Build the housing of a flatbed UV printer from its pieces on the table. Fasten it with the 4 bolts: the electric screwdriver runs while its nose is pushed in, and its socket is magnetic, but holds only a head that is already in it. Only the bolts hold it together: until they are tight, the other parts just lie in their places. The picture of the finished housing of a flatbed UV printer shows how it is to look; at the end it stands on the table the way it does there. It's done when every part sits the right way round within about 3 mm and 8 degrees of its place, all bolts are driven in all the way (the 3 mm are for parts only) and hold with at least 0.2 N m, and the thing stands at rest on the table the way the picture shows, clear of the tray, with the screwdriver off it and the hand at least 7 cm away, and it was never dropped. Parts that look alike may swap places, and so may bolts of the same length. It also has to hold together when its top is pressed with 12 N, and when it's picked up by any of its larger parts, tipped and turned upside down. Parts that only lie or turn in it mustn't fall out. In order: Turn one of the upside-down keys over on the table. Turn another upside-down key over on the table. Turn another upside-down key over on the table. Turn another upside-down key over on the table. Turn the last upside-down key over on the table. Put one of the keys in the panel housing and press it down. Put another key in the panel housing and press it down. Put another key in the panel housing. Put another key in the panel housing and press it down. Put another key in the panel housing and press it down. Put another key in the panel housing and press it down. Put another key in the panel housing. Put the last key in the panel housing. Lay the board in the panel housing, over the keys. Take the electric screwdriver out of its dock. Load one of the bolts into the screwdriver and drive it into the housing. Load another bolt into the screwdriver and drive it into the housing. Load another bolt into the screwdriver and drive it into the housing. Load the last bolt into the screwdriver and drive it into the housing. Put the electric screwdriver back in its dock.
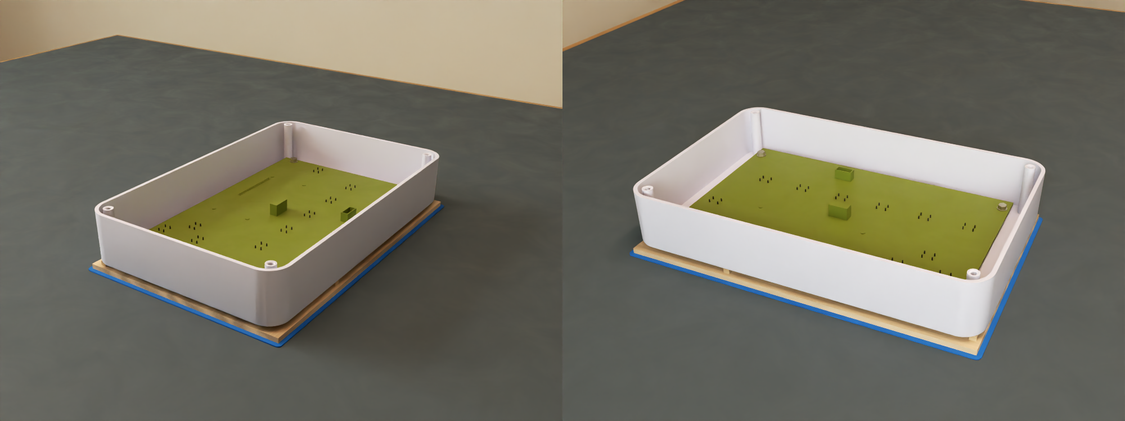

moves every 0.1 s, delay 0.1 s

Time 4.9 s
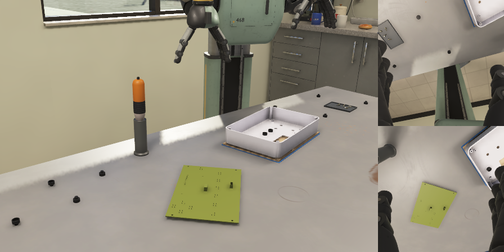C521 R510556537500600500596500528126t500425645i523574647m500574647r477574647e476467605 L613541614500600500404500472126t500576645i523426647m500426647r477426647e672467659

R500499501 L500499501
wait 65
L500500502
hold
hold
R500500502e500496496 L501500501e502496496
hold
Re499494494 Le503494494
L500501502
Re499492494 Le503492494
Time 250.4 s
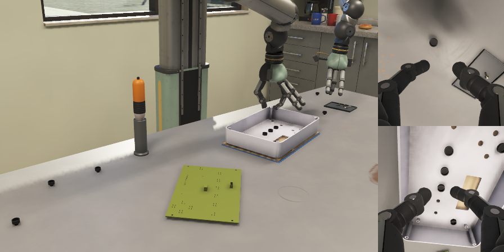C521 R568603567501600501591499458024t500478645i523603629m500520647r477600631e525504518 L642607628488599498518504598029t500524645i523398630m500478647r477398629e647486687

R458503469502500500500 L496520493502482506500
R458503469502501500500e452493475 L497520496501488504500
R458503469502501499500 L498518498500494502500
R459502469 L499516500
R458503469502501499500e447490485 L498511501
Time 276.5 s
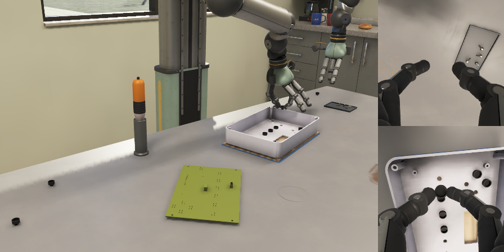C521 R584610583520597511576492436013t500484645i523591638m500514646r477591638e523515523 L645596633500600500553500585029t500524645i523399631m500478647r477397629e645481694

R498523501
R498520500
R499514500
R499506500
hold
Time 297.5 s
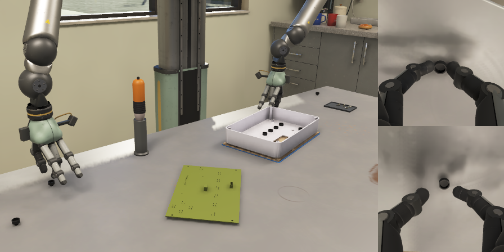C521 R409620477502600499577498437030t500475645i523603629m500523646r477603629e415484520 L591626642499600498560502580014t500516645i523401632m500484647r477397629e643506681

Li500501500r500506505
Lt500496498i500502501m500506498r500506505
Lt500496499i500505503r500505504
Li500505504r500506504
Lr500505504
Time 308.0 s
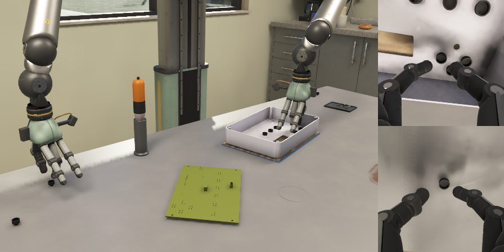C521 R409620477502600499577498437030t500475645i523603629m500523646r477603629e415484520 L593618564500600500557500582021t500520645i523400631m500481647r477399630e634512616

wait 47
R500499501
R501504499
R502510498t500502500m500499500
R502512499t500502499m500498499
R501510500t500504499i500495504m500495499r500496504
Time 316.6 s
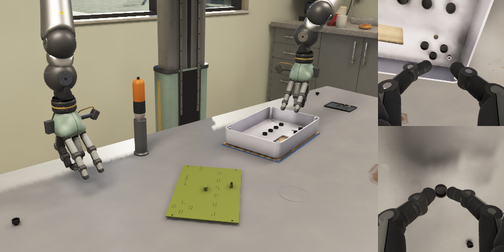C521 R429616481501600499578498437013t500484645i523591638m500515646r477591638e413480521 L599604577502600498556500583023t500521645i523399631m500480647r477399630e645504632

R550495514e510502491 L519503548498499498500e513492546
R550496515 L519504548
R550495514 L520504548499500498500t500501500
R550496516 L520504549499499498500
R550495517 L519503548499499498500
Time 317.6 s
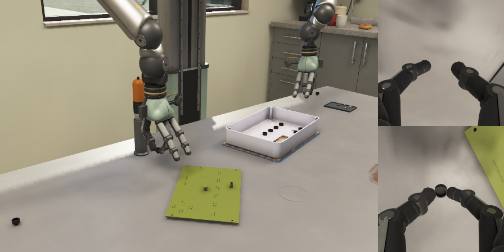C521 R484611499501600499577498437013t500484645i523591638m500515646r477591638e432487508 L621608629508599494554501584026t500523645i523399631m500479647r477399630e645489690

R545495525 L519503547499500498500t500501500
R546496527501500500500 L519503548499499498500
R544496528 L519503548498499498500
R543495530e543511489 L519503547498499498500
R542495532 L520503548498499498500m500499500
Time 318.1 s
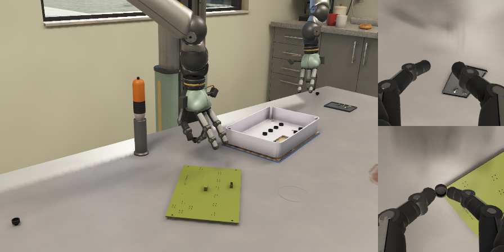C521 R509609513501600500577499437013t500484644i523591638m500515646r477591638e451494501 L632610655512599492552501585027t500524645i523399631m500479647r477399630e636477708

R542495532 L520503548
R540495533 L519503548499500498500e487486515
R540495532500500501500e550512499 L519503547498499498500
R540495533 L518503548498499498500t500501500m500499500e491491509
R540495533e551509506 L518503546499499498500
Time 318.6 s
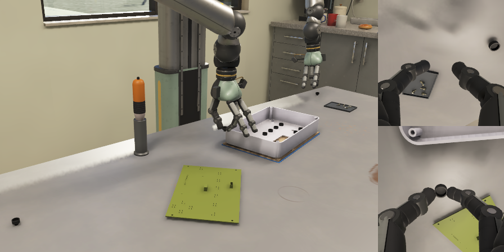C521 R532606530500600500577500437013t500484644i523591638m500515646r477591638e477501499 L644612681515598489551502586028t500524645i523399631m500478647r477399630e630469715

R539496534 L515507540499499498500e498501502
R539495533e550507513 L513509531
R536499531 L507514518500500499500
R533501527 L502515506
R522510520 L498511500
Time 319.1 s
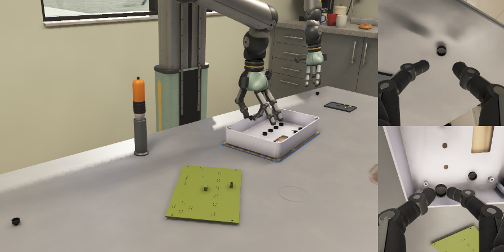C521 R554605548500600500577500437013t500484644i523591638m500515646r477591638e503506507 L651618697517598488551502586030t500524645i523399631m500477647r477399630e633473713

R512516511 L498502500
R504521505
R499523502
R499521500e502508505
R499517500
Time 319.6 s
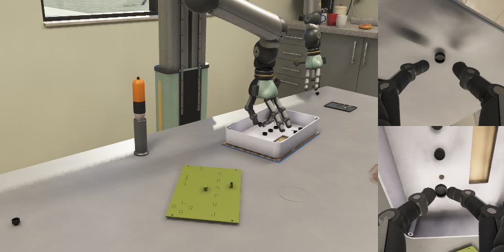C521 R559614552499600500577500437013t500484644i523591638m500515646r477591638e507512511 L651620697517598488550502586030t500524645i523399631m500477647r477399630e633473712

R499510499
hold
R498500500
hold
hold
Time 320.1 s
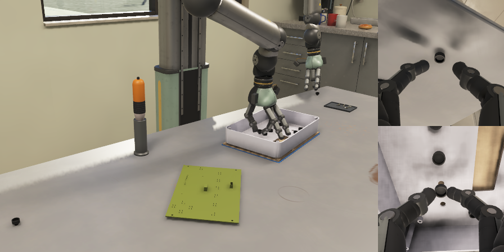C521 R559619552500600500577500437013t500484644i523591638m500515646r477591638e507514512 L651620697517598488550502586030t500524645i523399631m500477647r477399630e633473712

hold
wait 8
R499503500
R498507499
R497508499
R498506499
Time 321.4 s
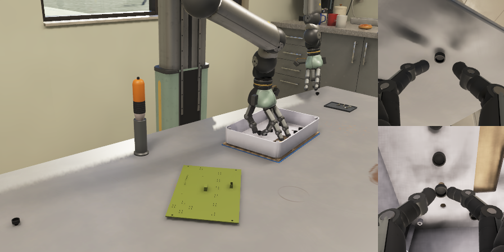C521 R559621552500600500577500437013t500484644i523591638m500515646r477591638e507514513 L651620697517598488550502586030t500524645i523399631m500477647r477399630e633473712

R499504500t500501500m500499500
Rt500499500m500501500
hold
Rt500499500m500501500
Rt500499500m500501500
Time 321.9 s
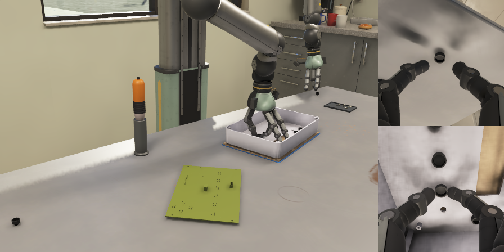C521 R559623552500600500577500437015t500483645i523591638m500516646r477591638e507515513 L651620697517598488550502586030t500524645i523399631m500477647r477399630e633473712

Rt500498500m500502500
Rt500498500i500501500r500501499
Rt500498500i500506496r500506496
R499498500t500498500i500508494r500508494
R499496500m500501500r500508493
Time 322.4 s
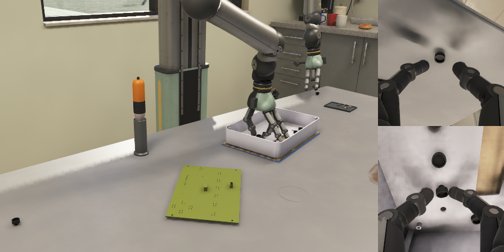C521 R559623552500600500577500437019t500481645i523594637m500518646r477593637e507515513 L651620697517598488550502586030t500524645i523399631m500477647r477399630e633473712

R499493500i500504496r500505496
R498490500i500504496
R498489500r500503498
R499490500i500502498r500504496
R500493501
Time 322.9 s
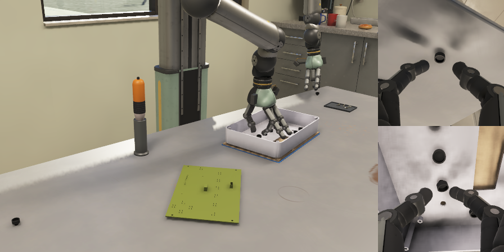C521 R559619552500600500577500437021t500480645i523598633m500519646r477600632e506514512 L651620697517598488550502586030t500524645i523399631m500477647r477399630e633473712

Rr500502498
Ri500506495r500501499
R498499500
Ri500506494
Ri500503498
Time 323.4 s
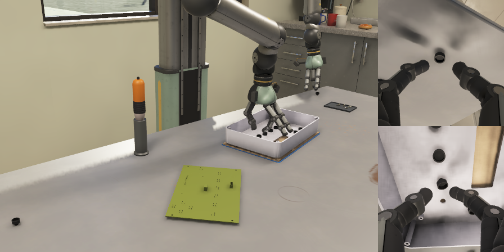C521 R559617552500600500577500437021t500480645i523600631m500519646r477602629e506513512 L651620697517598488550502586030t500524645i523399631m500477647r477399630e633473712

hold
hold
hold
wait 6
R499500501
R496501503502501502500
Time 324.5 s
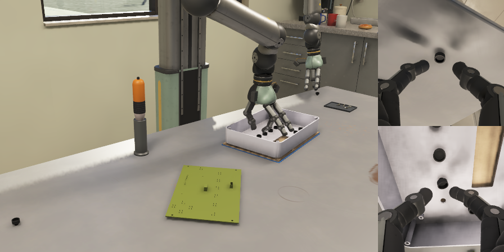C521 R559617552500600500577500437021t500480645i523602629m500519646r477602629e506513512 L651620697517598488550502586030t500524645i523399631m500477647r477399630e633473712

R493502506504501504500
R493503507504500505500
R494504507504500505500
R496505505503500503500
R498506503
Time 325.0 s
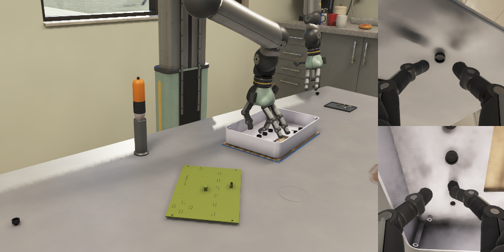C521 R556619555493600506577509436021t500480645i523602629m500519646r477602629e508515513 L651620697517598488550502586030t500524645i523399631m500477647r477399630e633473712

R499506502
R499505502m500501501
R498503500e504498501
R498502498
R498502497
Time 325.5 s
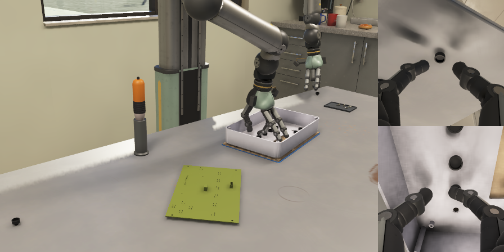C521 R556622556492599507577510436020t500480645i523602629m500517645r477602629e509515514 L651620697517598488550502586030t500524645i523399631m500477647r477399630e633473712

R497503497m500503502
R497503497m500504502
R497502498m500506503
R498497498m500507503
R499492497499500500500m500508503
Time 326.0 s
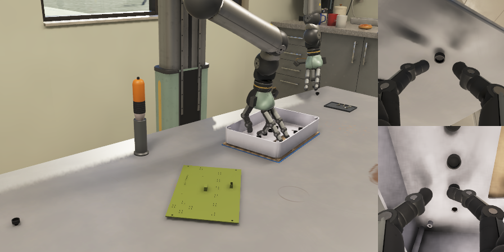C521 R556622555493599507577510437018t500480645i523602629m500516645r477602629e508515514 L651620697517598488550502586030t500524645i523399631m500477647r477399630e633473712

R503491495497500497500
R506492495495500495500m500500499
R505494496496500495500m500497499
R503496497497500496500
R501498498
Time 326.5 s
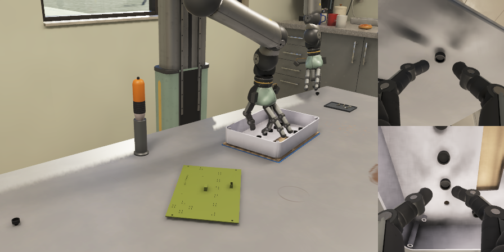C521 R559618553498600502577503436024t500480645i523602629m500521647r477602629e507513512 L651620697517598488550502586030t500524645i523399631m500477647r477399630e633473712

hold
hold
hold
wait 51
L500501499
L502507498
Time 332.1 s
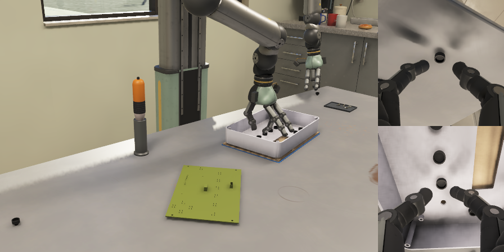C521 R559618552500600500577501436022t500480645i523602629m500519647r477602629e507513512 L651620697517598488550502586030t500524645i523399631m500477647r477399630e633473712

L503511497t500498500m500502500
L501511498
L500509499i500498498m500501500
L499506500t500495498i500499499m500506498r500501500
L498504500t500499500i500497497m500502500r500499499
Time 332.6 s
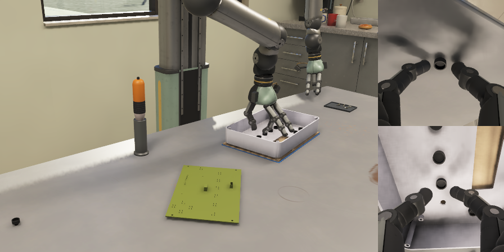C521 R559618552500600500577501436022t500480645i523602629m500519647r477602629e507513512 L653626696517598488550502586026t500523645i523400631m500479647r477399630e635478709

Lr500497497
Lr500496496
Lt500499500i500497498m500501500r500497497
Lt500496500m500505500
Lt500495500
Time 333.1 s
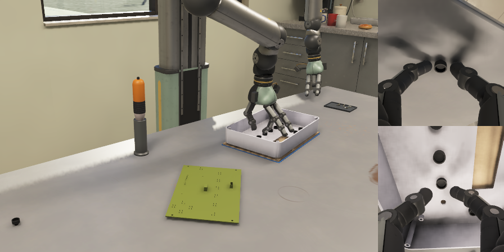C521 R559618552500600500577501436022t500480645i523602629m500519647r477602629e507513512 L652627696517598488550502586022t500521645i523399631m500481647r477400632e636480708

Lm500505500
Lt500495500m500505500
Lt500495500m500506500
Lt500498499m500503498
Lt500497498i500504504m500505497r500499499
